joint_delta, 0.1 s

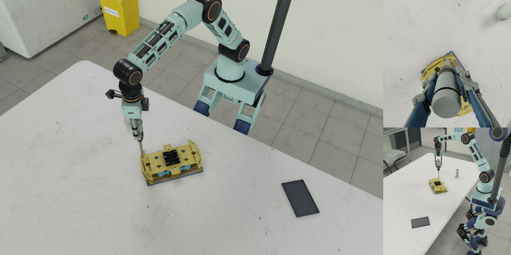R joints 11 34 0 75 0 70 49, 592 -110 967, 0 0 -100, -87 -50 0, 34. Torso joints 279. Base. Camera 1087 396 1830, -55 -31 -77, -52 85 3

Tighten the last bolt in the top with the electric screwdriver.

R501498500510501492498486 B500500500
